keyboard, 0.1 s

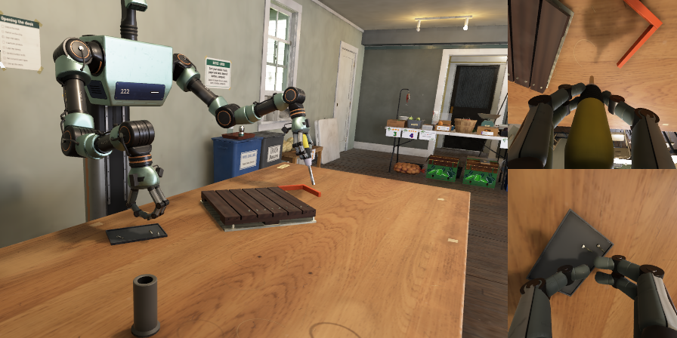R -270 358 934, 14 99 -6, 93 -16 -33, 5, tips 0 -12 130, 12 10 131, -12 10 131. L 216 230 1378, 24 93 -27, 63 6 78, 23, tips 0 20 145, 12 -18 146, -12 -21 146. Base. Camera 1168, 1 21 98, 100 -5 0

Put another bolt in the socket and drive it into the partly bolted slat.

R> f8 w2 L> x15
